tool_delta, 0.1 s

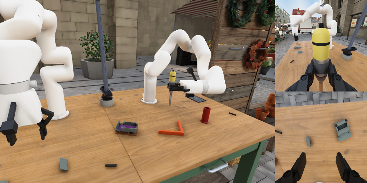R -335 297 402, 3 100 -1, -93 2 -35, 73. L 198 244 782, -100 0 -7, -7 0 100, 31. Camera 480, 1 33 94, 100 -3 0

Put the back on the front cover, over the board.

R512540531499502480500 L500500500500500500469
